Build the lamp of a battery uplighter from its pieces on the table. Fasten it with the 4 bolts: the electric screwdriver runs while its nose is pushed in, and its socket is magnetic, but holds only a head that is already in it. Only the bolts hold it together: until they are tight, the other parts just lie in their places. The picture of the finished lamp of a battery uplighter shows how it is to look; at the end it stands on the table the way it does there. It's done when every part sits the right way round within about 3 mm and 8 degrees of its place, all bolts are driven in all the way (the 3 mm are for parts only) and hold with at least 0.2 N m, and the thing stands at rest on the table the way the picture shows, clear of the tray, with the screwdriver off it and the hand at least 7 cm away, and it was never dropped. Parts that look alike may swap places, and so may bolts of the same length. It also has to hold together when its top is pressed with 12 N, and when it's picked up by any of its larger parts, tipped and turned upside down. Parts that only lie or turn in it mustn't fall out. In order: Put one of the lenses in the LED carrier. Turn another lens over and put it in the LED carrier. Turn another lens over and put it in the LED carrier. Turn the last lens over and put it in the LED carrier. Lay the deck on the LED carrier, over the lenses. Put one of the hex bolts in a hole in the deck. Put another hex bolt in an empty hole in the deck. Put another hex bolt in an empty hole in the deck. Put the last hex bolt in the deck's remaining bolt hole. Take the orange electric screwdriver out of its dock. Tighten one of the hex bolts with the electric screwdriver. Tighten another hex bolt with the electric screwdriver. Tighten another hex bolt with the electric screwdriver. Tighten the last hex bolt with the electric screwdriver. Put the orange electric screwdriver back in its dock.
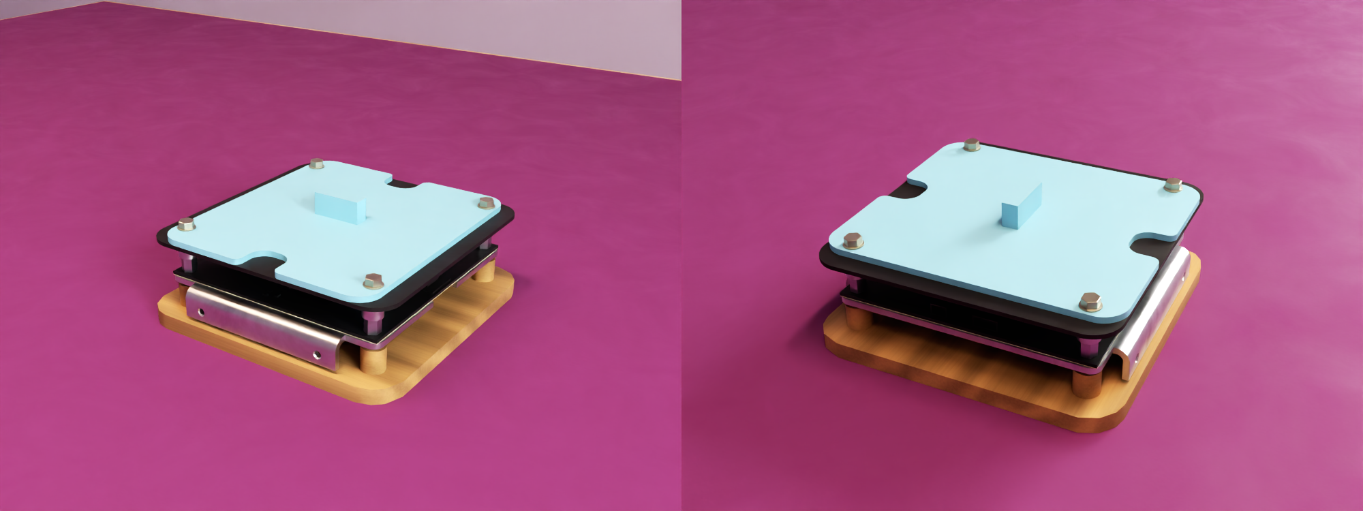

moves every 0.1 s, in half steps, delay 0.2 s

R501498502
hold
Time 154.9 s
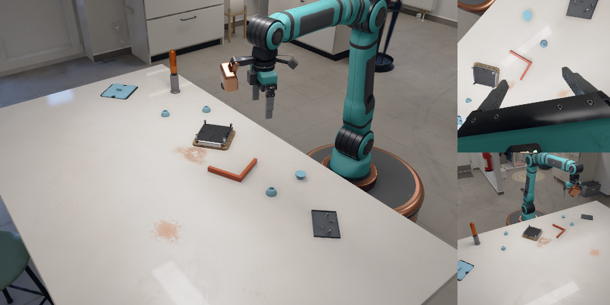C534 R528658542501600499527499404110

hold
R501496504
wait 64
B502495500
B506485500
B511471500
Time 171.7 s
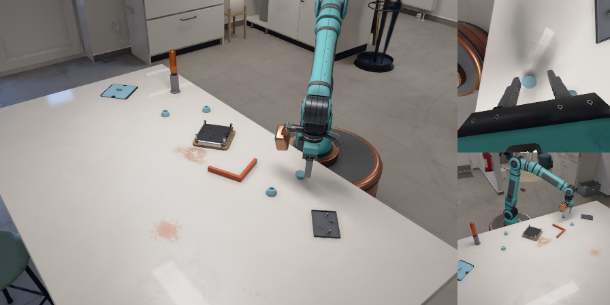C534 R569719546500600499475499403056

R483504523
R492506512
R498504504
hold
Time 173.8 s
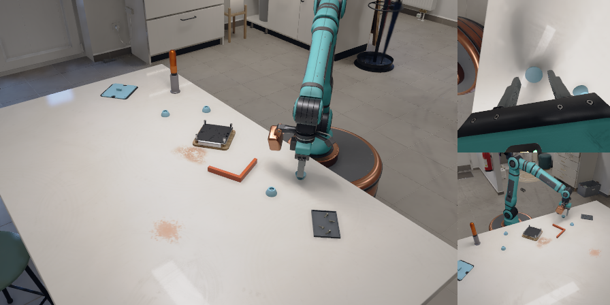C534 R566726551500600499475499403056

R501510502
R501504502
R500500503500500500475
hold
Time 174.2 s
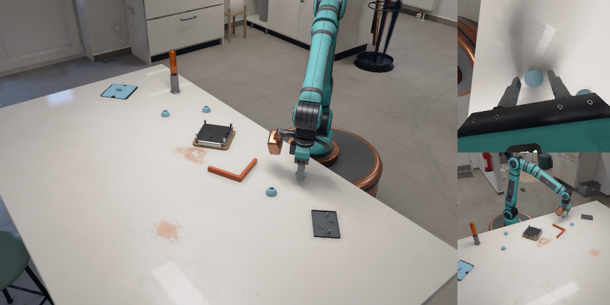C534 R566728551500600499475499403056

hold
hold
R501498502
hold
hold
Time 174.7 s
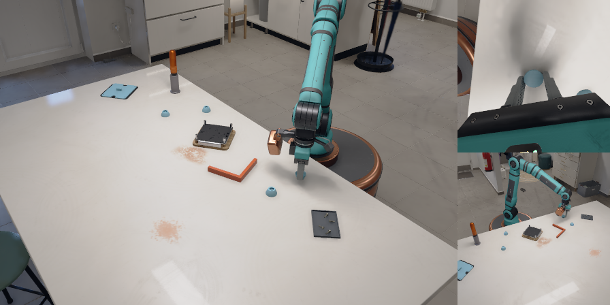C534 R566728551500600499475499403037

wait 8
R501496502
R503492503
R500482503
R498468504
R488456510
R476446521
R455444536
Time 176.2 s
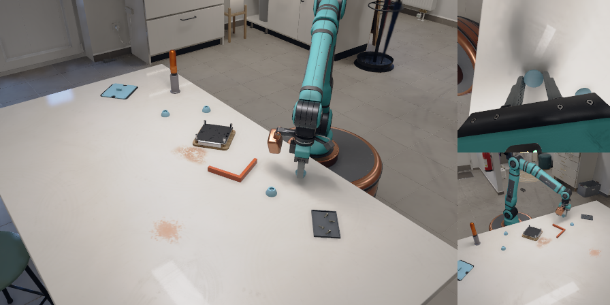C534 R565724551500600499475499403037

R435446550
R419454562
R410464570
R405472574
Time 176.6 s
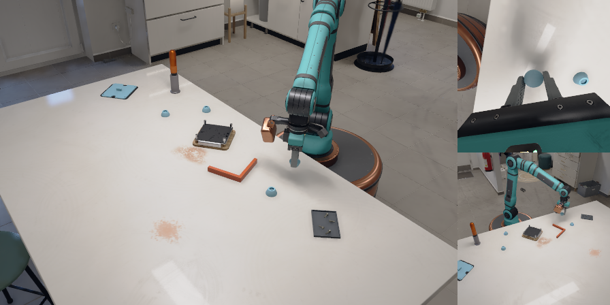C534 R555715559501600499475499403037

R402476573
R399480573
R398486572
R399488576
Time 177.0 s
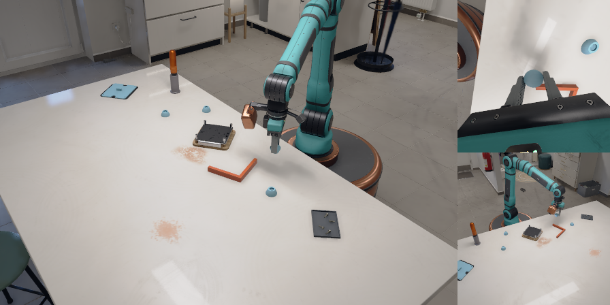C534 R537711572501600499475499403037

R402490579
R402492579
R403494575
R407502569
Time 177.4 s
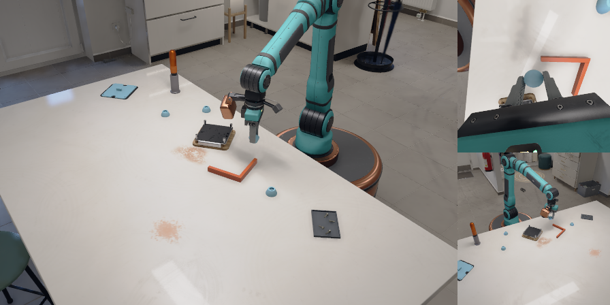C534 R522709583501600499475499403037

R411510565
R423518558
R438522548
R459522532
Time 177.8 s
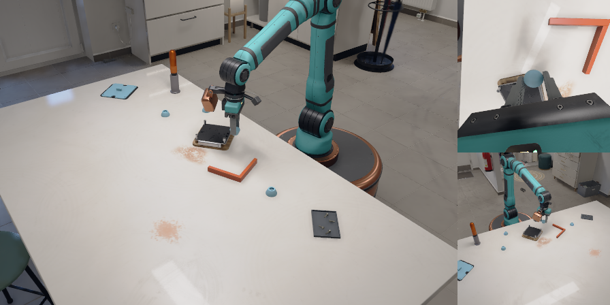C534 R505710596501600499475499403037

R479518518
R494512508
hold
R501500502
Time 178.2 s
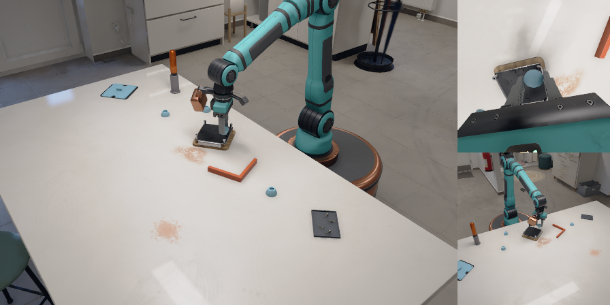C534 R498714601500600499475499403037

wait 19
R500498503
R495498510
R486500517
R481500524
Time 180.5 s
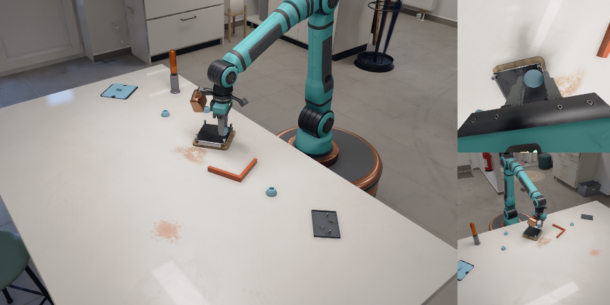C534 R498715601500600499475499403037

R480502525
R486500520
hold
hold
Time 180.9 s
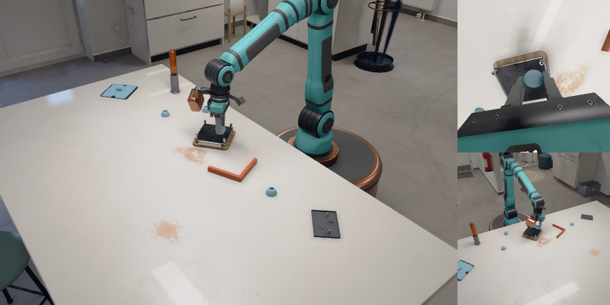C534 R494716605500600499475499403037

hold
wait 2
R501500502
R501504502
R501508502
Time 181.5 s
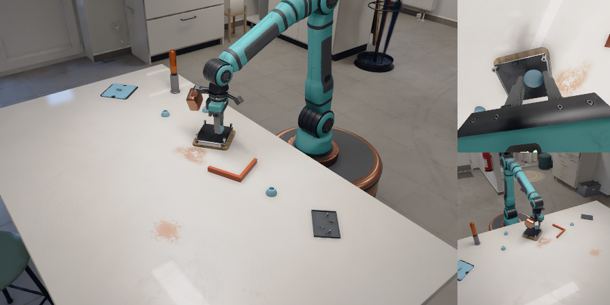C534 R494716605500600499475499403037

R500510503
R500510503
R501510502
R501510502
